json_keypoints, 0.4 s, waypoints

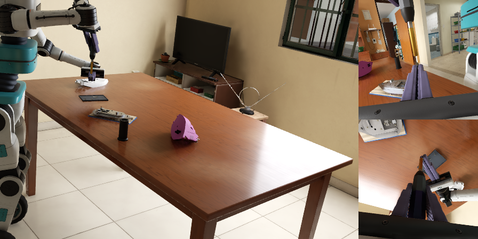R 410 161 308, 29 34 -89, -73 68 2, 29. L 401 175 146, -9 -100 0, -100 9 0, 2. Base. Camera 335 -2084 726, 24 92 -32, 97 -21 12
{"right": {"points": [374.6, 120.8, 415.3, 427.5, 144.6, 307.5, 391.7, 178.1, 308.4]}, "left": {"points": [411.7, 294.3, 146.0, 390.1, 175.8, 146.2, 411.6, 173.8, 146.3]}, "base": [0.0, 0.0, 0.000]}

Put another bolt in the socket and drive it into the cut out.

{"right": {"points": [365.1, 134.7, 421.1, 418.4, 159.6, 314.7, 391.3, 187.7, 314.9]}, "left": {"points": [411.6, 294.1, 146.1, 390.8, 175.5, 146.3, 410.9, 173.7, 146.4]}, "base": [-0.1, 0.0, 0.000]}
